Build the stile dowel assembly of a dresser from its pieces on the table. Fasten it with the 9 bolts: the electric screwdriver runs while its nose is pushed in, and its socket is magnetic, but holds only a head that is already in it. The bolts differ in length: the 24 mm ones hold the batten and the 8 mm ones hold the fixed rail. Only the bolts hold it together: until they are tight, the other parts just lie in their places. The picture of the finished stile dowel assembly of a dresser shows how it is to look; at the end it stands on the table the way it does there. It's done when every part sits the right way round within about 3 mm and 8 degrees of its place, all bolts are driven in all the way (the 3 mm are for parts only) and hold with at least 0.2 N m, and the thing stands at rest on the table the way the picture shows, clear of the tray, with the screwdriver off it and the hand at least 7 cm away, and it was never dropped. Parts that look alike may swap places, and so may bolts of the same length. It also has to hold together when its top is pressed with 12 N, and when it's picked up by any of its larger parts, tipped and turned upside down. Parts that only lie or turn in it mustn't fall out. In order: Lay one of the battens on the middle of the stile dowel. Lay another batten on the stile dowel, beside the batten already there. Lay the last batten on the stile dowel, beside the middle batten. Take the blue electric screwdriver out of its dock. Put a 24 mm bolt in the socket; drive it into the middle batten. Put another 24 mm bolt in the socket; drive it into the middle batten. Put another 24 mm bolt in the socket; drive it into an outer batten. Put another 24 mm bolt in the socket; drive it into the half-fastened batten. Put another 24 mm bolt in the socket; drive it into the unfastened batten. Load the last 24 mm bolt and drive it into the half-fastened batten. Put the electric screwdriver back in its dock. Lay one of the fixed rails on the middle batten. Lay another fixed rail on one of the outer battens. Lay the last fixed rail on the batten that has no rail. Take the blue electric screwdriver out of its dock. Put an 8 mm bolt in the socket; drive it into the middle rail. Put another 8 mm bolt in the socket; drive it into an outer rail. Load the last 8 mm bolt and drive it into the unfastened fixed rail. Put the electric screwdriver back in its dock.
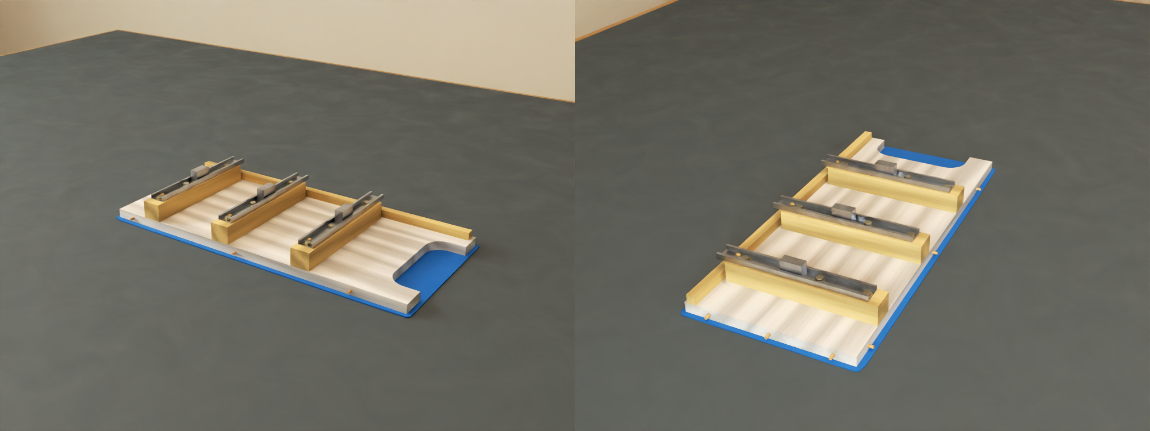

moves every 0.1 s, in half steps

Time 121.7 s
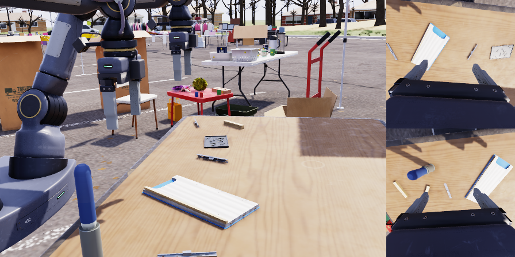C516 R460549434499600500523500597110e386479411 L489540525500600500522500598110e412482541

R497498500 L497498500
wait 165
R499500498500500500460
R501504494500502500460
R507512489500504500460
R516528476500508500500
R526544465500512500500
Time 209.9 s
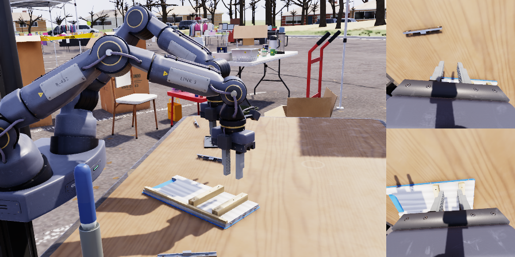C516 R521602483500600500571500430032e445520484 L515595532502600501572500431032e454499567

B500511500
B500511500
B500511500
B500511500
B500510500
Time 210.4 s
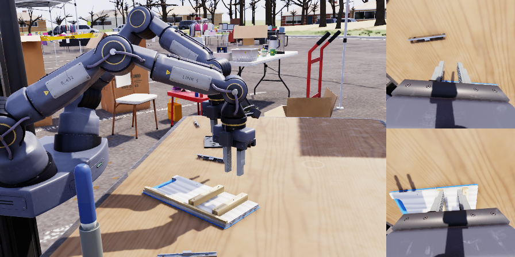C516 R522602488500600500571500430032e447520490 L516595537502600501572500431032e455499573

B500509500
B500508500
B500507500
B500506500
B500506500
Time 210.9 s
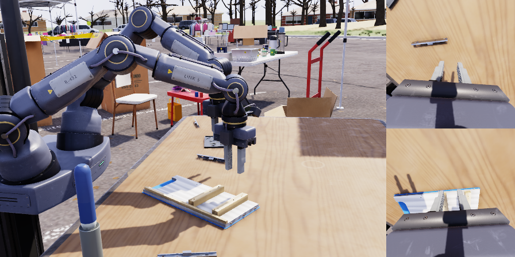C516 R523602492500600500571500430032e447520494 L517595541502600501572500431032e456499577

B500505500
B500503500
B500502500
hold
hold
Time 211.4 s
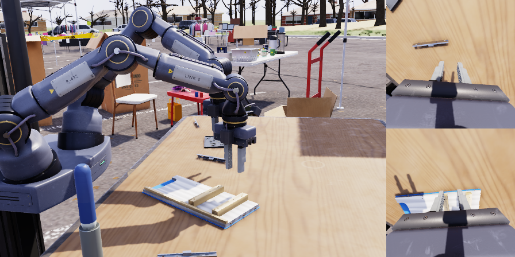C516 R523602493500600500571500430032e448520495 L517595543502600501572500431032e457499578

hold
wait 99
B499500500
B490500500
B479500500
B474500500
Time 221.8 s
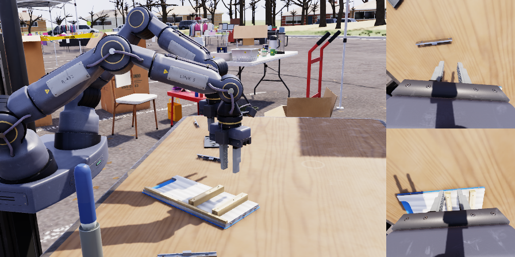C516 R518602495500600500571500430032e444519496 L512595544502600501572500431032e453499579

B481500500
B492505500
B500517500
B502533500
B501546500
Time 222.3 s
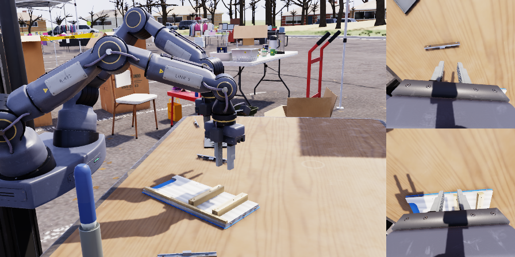C516 R517603503500600500571500430032e441520503 L511595553502600502572500431032e450499586

B500555501
B499558501
B500555501
B500543500
B500530500
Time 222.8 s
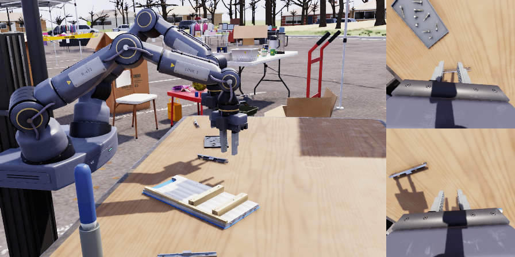C516 R523602530500600499572500430032e447520530 L517595580502600501572499431032e456499613

hold
hold
hold
hold
hold
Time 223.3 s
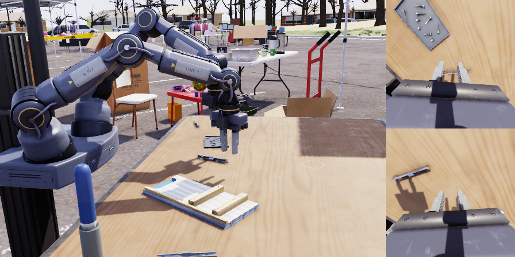C516 R523602531500600500572500430032e448519533 L517595581502600501572500431032e456499616

hold
hold
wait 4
L498498501500500500506
L501496510500496500500
L502494524500490500500
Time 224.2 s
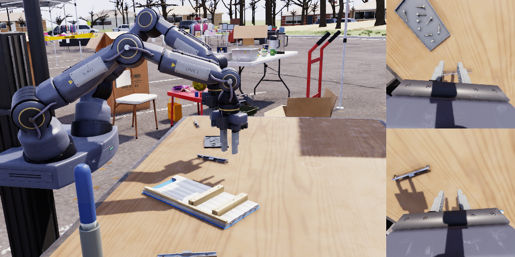C516 R523602531500600500572500430032e448520533 L517595581502600501573500432032e456499617

L504490546500480500500
L506486563500470500500
L505484581500460500500
L506484591497456500500
L504488596497454500500
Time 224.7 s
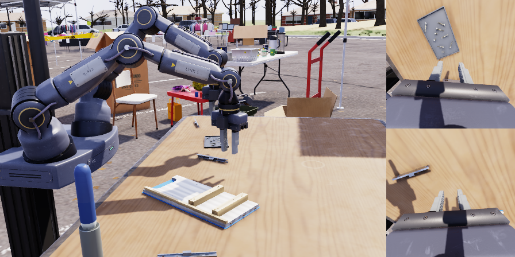C516 R523602532500600500572500430032e448520533 L519592596501600502587499451038e453496624

L505492597500452500500
L504496593500452500500
L507500593500452500500
L511502598498452501500
L511506600498452501500
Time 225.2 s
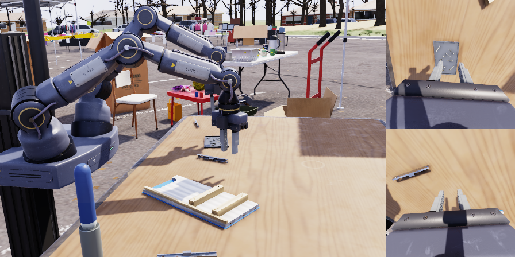C516 R523602532500600500572500430032e448520533 L521591624501600500600499496038e452496632

L510510599500452500500
L508514597500452500500
L507520596500454500500
L503524594500454500500
L502524584500458500500
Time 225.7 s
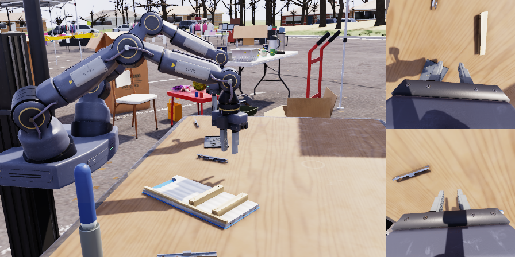C516 R523602532500600500572500430032e448520533 L524596649500600500592500538038e454501640

L504522570500464500500
L504514549500474500500
L503508531501484502500
L500502516
L498500504502498499500
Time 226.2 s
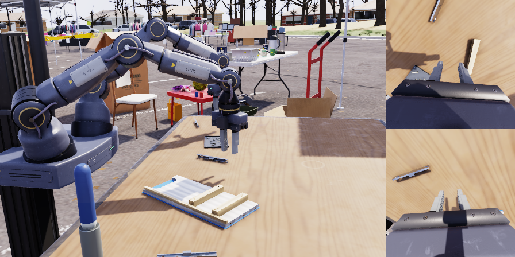C516 R523602532500600500572500430032e448519533 L525600661499600500582501557038e457506643

hold
hold
hold
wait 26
L499498498
L504500499
